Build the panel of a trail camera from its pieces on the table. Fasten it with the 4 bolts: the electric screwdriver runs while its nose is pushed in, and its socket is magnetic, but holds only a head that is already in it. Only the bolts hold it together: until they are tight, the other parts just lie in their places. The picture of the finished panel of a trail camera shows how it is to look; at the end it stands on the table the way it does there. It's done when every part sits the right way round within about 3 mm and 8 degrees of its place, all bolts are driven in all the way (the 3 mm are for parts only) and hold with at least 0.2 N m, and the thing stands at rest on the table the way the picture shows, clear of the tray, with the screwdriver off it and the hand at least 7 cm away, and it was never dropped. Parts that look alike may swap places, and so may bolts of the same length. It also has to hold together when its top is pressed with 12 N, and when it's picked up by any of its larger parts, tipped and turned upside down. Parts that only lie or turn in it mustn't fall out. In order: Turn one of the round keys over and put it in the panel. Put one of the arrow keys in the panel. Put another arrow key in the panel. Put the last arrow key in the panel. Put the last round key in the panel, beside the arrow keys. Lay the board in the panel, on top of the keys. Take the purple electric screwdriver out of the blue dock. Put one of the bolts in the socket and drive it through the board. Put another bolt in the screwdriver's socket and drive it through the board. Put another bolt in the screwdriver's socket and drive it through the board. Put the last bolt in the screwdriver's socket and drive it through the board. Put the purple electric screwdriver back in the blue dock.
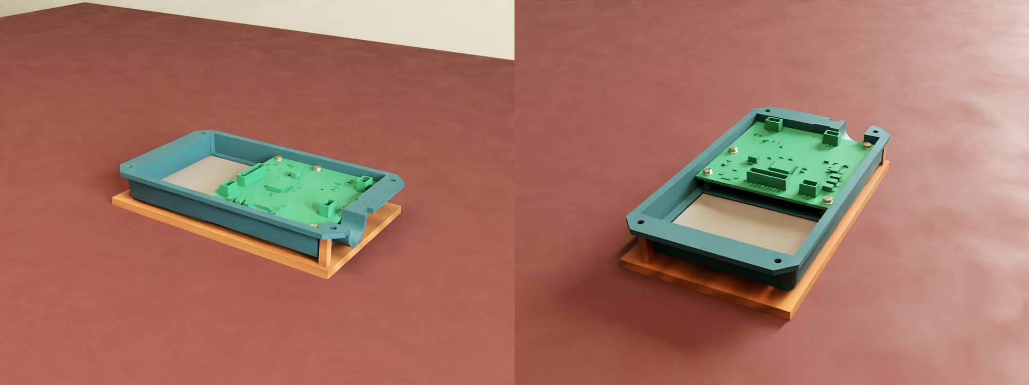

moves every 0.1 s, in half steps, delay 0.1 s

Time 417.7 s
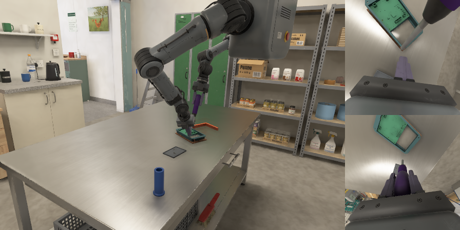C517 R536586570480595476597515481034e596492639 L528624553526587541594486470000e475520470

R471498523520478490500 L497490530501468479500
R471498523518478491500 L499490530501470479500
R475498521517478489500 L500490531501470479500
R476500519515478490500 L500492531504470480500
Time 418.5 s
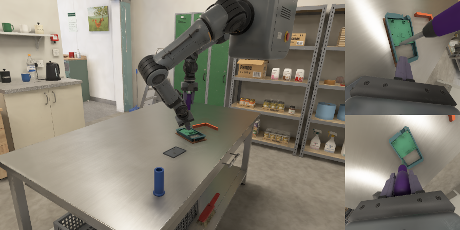C517 R525587579500600498599501515034e573484626 L527621566529578555590458512000e479526468

R499512503 L503510510503496496500
R498506501 L500508504502498499500
R499502498502500499500
hold
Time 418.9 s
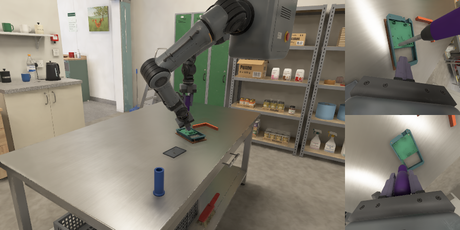C517 R524590580500600500598500518034e571485624 L527623569529576558588454516000e481529469

R500498500
hold
hold
hold
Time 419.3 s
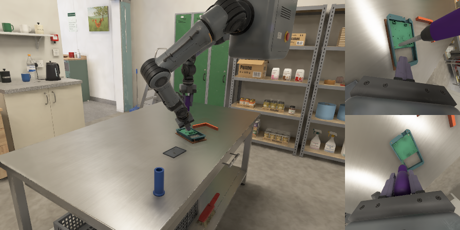C517 R524590580501600500598499518034e571485624 L527623569529576558588455516000e481529469

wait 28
R500500500 L502506504
R498504501 L503512505
R498508501 L507520510
R499510498 L509528514
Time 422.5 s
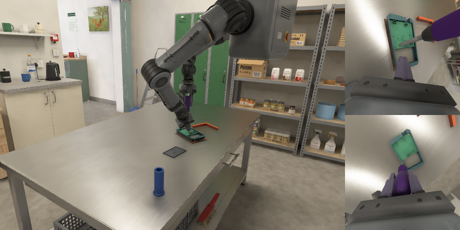C517 R524591580501600500598499518034e571485624 L527624569529576558588455516000e482529469

R499510498 L508534512
R498510501 L505532511
R498506501 L502524508
R500502500 L500516504
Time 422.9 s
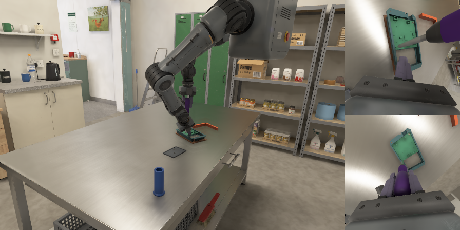C517 R524594580501600500598499518034e570487623 L529631572529576558588454516000e486533474

R500500500 L501512502
hold
L500504500
hold
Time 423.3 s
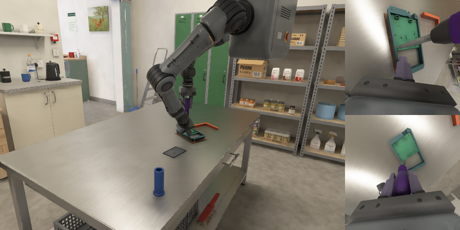C517 R524594580501600500598499518034e570487623 L529634573529576558588455516000e487534475

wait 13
R500500500
R499502498
R499502498
R500502500
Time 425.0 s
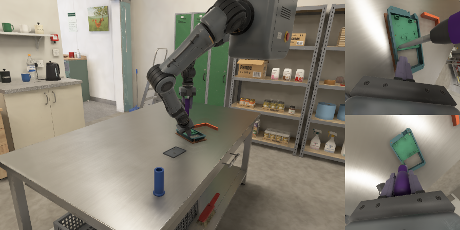C517 R524595580501600500598499518034e570488623 L529634573529576558588454516000e487534475

R500504500
R500504500
R500502500
R501502502
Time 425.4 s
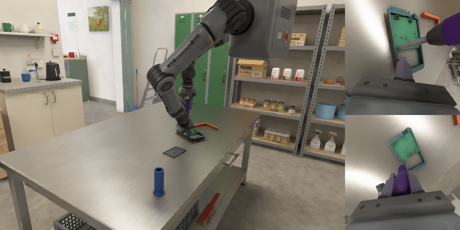C517 R524596579501600500598499518034e570488622 L529634573529576558588454516000e487534475

hold
R498500501
R498500501
R500500500501500502500
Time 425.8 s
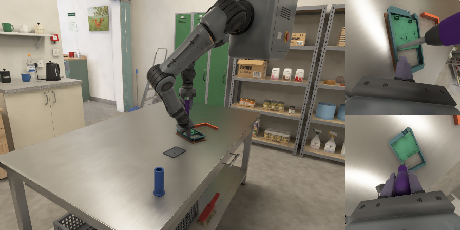C517 R524596579501600500598499518034e570489622 L529634573529576558588454516000e487534475

R500502500
hold
R498502501
R501504502
